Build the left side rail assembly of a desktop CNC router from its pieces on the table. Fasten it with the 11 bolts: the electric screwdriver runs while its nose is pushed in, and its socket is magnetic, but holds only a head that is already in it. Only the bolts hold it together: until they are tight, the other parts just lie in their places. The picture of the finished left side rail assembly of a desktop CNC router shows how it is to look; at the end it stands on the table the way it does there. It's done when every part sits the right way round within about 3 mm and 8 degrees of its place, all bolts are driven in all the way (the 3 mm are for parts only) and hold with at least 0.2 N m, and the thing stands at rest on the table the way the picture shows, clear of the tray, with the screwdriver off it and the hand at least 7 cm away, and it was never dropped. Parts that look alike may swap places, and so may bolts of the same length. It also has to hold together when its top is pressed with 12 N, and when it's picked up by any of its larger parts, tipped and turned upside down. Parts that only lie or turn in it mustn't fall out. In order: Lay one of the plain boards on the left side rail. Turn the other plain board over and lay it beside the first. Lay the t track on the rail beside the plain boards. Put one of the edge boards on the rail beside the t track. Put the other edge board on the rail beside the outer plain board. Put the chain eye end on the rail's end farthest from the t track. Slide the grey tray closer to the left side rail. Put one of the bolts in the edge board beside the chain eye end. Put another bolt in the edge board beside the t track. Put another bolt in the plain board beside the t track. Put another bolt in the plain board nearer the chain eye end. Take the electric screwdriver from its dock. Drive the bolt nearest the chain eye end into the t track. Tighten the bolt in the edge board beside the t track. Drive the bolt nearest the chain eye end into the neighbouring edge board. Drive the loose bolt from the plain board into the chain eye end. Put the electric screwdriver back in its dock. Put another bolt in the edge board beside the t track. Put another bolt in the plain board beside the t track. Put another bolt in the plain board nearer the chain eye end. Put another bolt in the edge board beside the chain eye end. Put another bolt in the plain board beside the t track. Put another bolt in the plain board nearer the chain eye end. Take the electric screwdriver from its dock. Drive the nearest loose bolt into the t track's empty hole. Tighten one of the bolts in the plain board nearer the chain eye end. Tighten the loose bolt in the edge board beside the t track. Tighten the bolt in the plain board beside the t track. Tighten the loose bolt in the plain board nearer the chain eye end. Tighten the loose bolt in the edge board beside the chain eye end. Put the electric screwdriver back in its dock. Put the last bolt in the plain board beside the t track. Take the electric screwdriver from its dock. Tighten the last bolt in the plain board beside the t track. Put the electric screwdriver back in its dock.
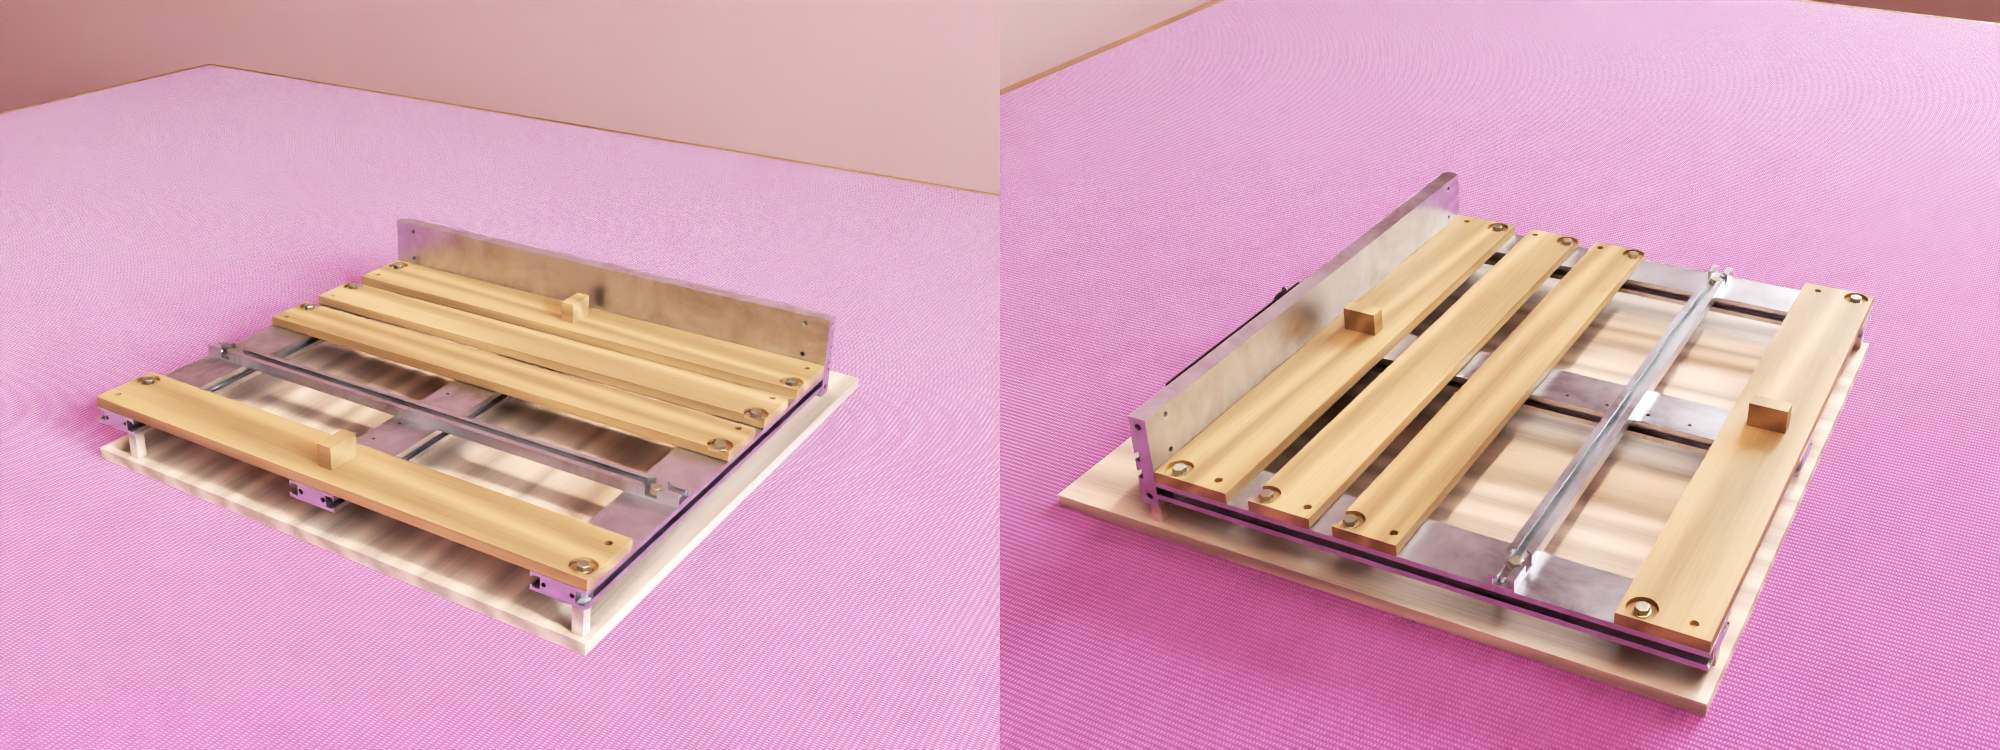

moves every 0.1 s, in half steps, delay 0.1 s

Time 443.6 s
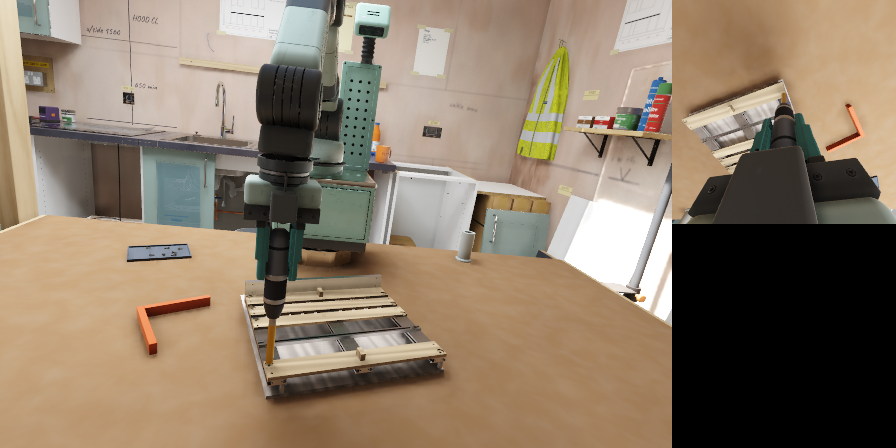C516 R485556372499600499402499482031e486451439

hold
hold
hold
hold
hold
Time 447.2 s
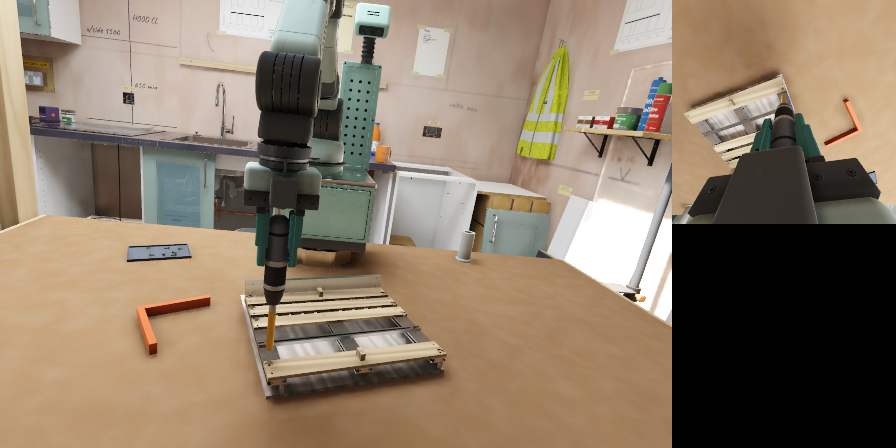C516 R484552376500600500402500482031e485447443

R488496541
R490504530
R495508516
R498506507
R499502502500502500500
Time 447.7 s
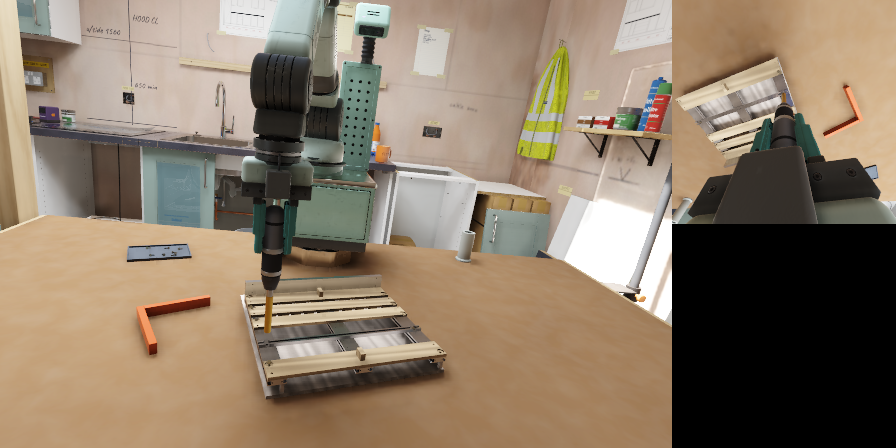C516 R481552385500600500402500482031e484441448

hold
hold
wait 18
R500500500
R501506502
R502512501
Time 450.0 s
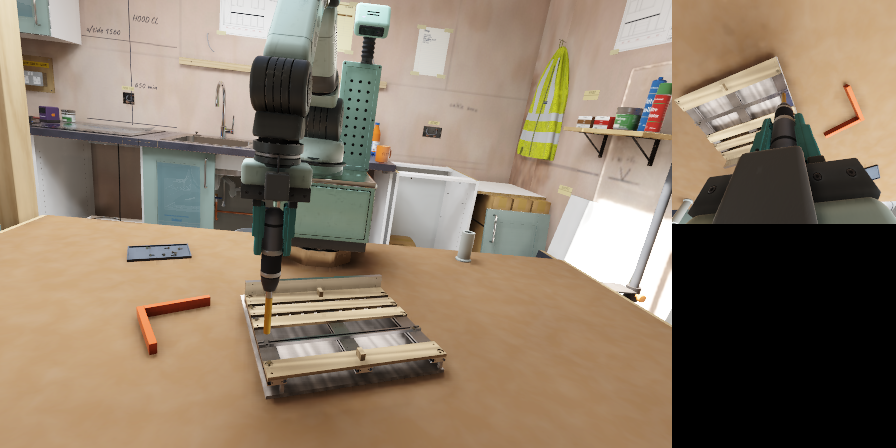C516 R481553385500600500402500483031e484441448

R502510501
hold
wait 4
R499496498
hold
R499498498
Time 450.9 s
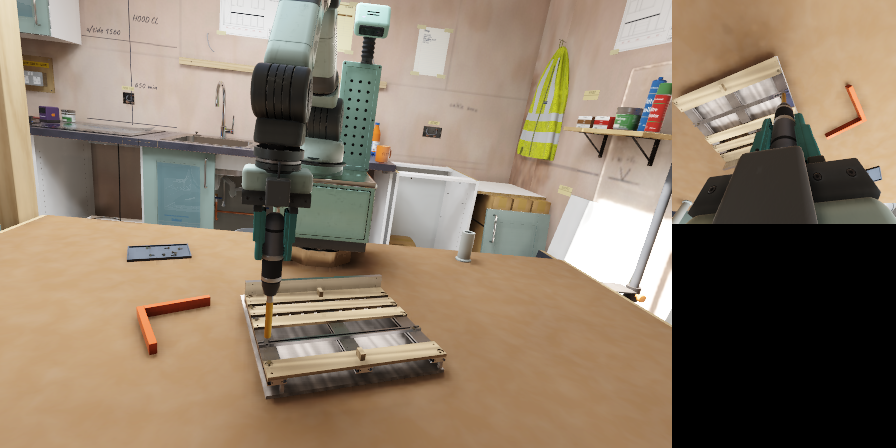C516 R481554385500600500402500483031e484442447

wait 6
R500500500
hold
R500500500
hold
R500500500
hold
R500500500
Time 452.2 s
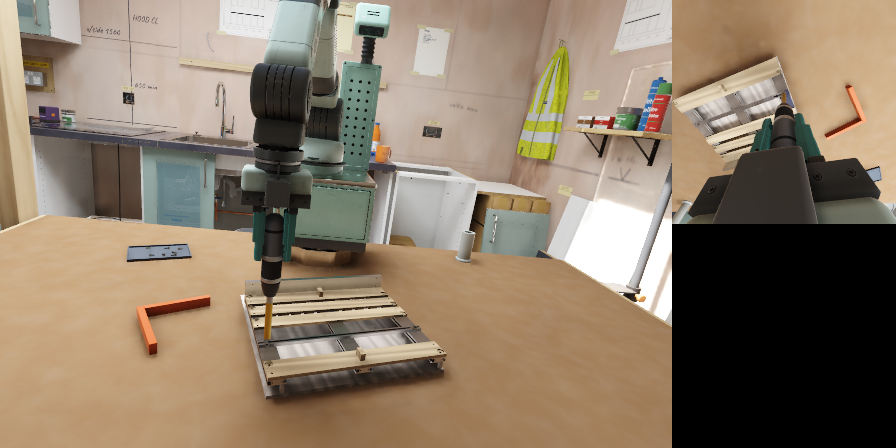C516 R481555385500600500402500483031e484442446

hold
R500500500
hold
R500500500
hold
R500500500
hold
hold
R500500500
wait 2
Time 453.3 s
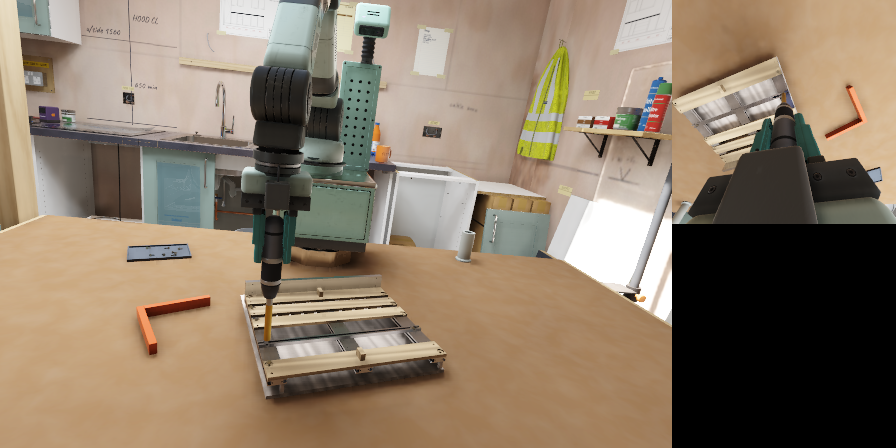C516 R481556385500600500402500483031e484443446

R500500500
hold
hold
R500500500
hold
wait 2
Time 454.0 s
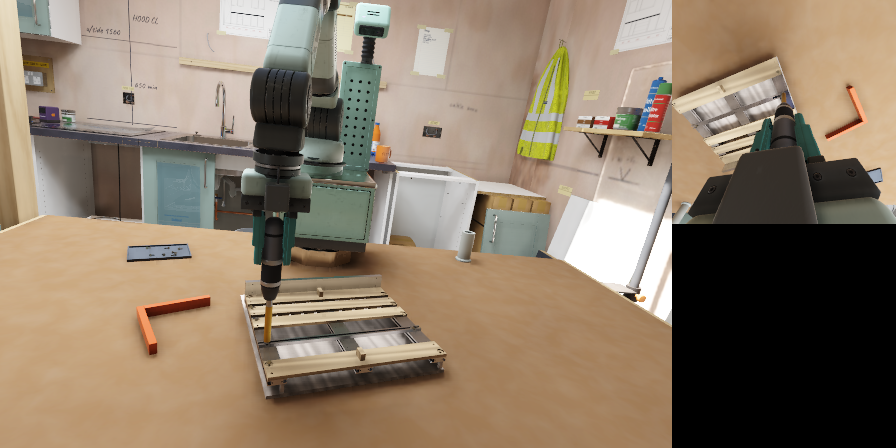C516 R481556385500600500402500483031e484443446

R500500500
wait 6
R500500500
hold
hold
R500500500
hold
hold
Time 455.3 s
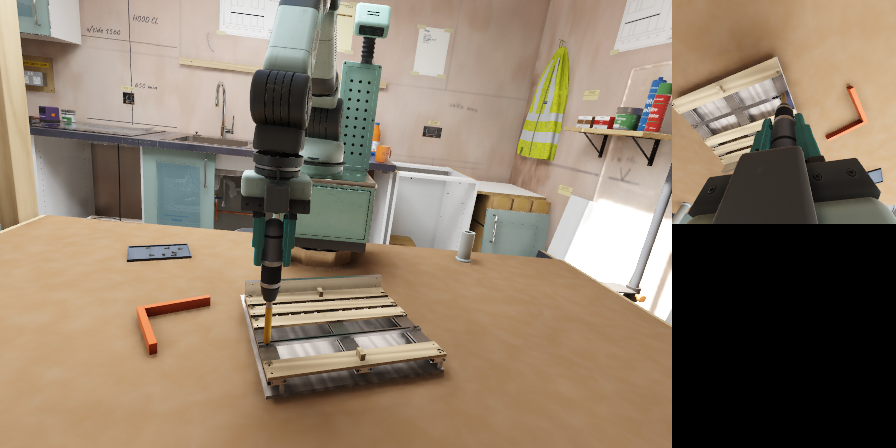C516 R481557385500600500402500483031e484443446

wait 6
R500500500
hold
R500500500
R500500500
hold
hold
